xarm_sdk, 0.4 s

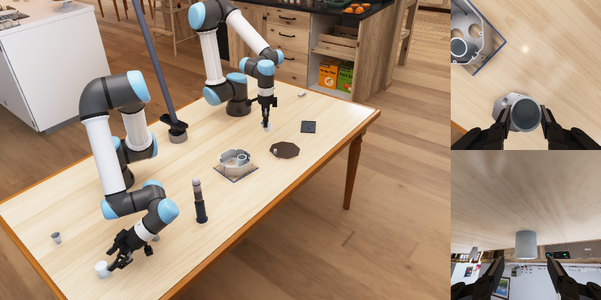R 478 -703 65, -41 -71 -57, 86 -50 0, 66. L 420 225 155, -2 -2 -100, -64 77 0, 43. Camera 1403 -985 1093, -59 56 -58, 72 69 -8
right.set_servo_cartesian([477.8, -702.9, 64.8, 179.8, 55.2, 59.6])
right.set_gripper_position(657)
left.set_servo_cartesian([420.5, 224.9, 155.3, 180.0, -1.4, -140.4])
left.set_gripper_position(429)

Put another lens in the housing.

right.set_servo_cartesian([477.9, -703.1, 64.7, 179.8, 55.2, 59.6])
left.set_servo_cartesian([409.6, 128.5, 147.6, 180.3, -13.8, -148.1])
left.set_gripper_position(297)
